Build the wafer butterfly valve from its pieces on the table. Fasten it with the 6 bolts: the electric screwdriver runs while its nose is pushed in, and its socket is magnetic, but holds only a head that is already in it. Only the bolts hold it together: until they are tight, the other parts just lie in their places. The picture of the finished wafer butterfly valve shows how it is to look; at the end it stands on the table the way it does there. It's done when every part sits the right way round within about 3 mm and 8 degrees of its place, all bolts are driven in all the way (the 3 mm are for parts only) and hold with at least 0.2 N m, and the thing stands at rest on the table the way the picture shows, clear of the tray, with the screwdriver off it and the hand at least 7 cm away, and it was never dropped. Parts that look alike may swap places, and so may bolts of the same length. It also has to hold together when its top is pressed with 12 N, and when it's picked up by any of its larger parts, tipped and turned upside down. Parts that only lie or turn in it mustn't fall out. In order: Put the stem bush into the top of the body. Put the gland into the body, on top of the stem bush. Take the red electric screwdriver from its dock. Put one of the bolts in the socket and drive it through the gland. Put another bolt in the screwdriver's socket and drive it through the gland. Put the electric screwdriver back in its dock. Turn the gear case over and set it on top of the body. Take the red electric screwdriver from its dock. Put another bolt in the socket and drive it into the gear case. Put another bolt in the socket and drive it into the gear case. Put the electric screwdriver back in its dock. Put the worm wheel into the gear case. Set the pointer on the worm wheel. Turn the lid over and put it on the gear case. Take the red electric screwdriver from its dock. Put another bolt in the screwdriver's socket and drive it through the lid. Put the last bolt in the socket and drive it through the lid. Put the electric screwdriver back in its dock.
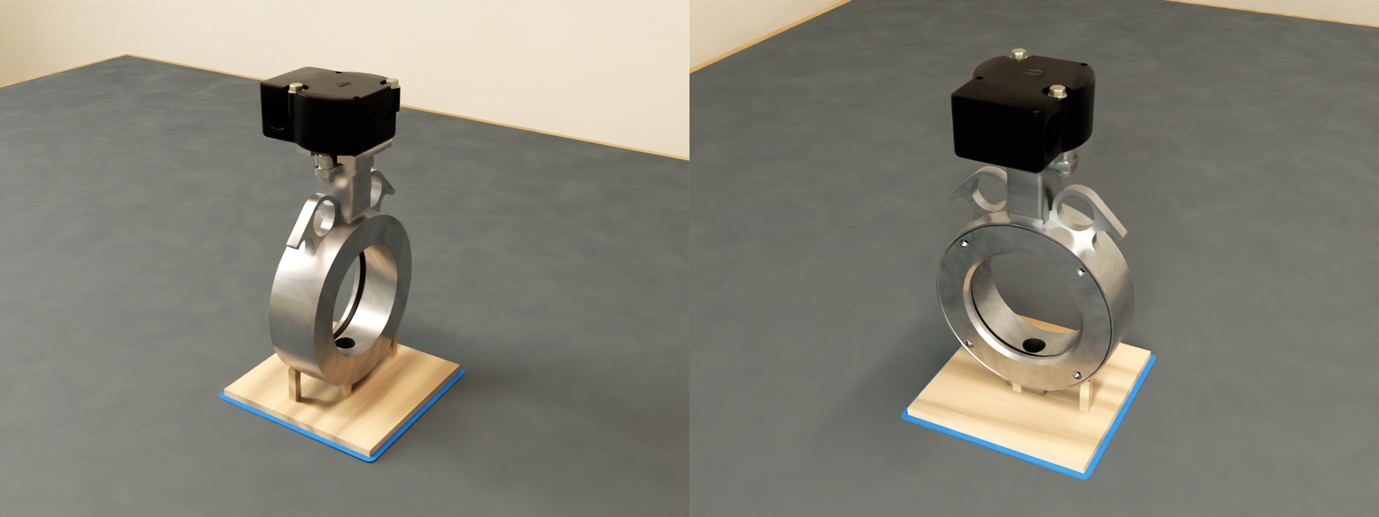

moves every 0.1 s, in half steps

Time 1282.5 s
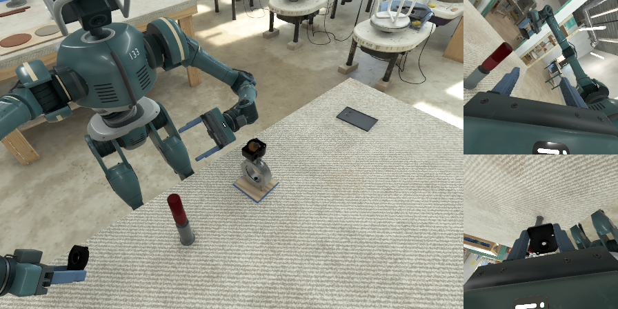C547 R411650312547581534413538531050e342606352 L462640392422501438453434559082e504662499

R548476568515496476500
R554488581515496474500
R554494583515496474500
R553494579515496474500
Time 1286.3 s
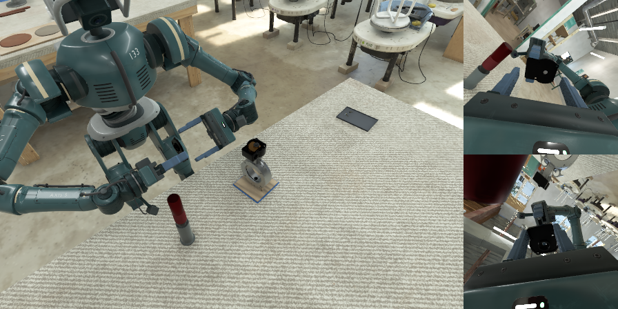C547 R461643387580499560463577551050e343635353 L462640392422501438452434559082e504662499

L489500490501500502500
L484498488
L483498486501500502500
L483500486
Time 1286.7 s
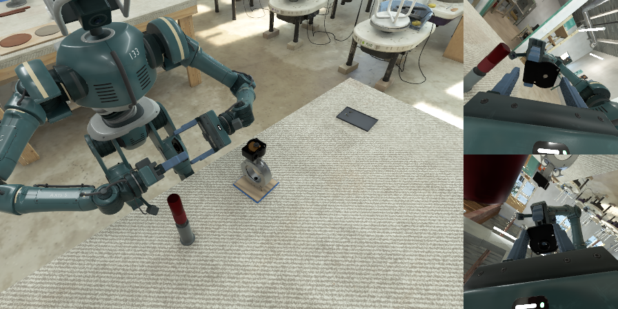C547 R461643387580499560463577551050e343635353 L458640389422500438453433558082e504662496

L489502490
L491500495
hold
hold
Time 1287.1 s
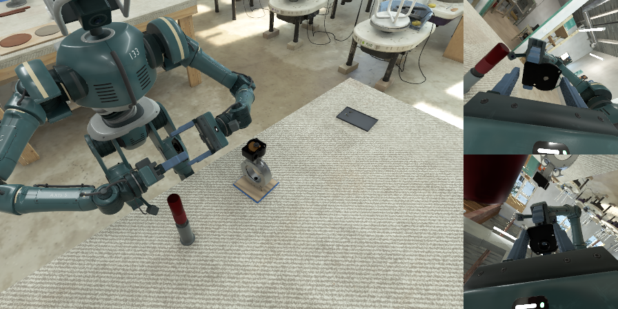C547 R461643387580499560463577551050e343635353 L457640388422500438453433558082e503663495

L500500500500500500494
hold
hold
L500500500500500500494
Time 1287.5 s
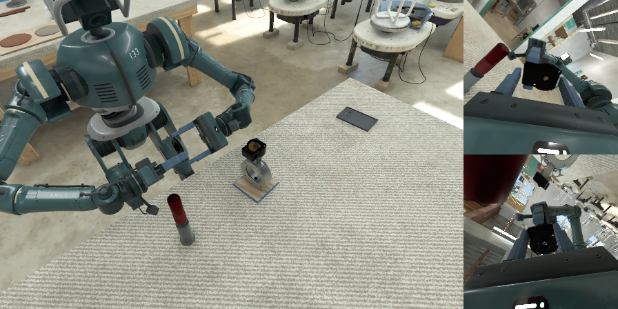C547 R461643387580499560463577551050e343635353 L457640388422500438453433558071e503663495

hold
L500500500500500500494
hold
L500500500500500500494
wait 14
R500500500500500500514
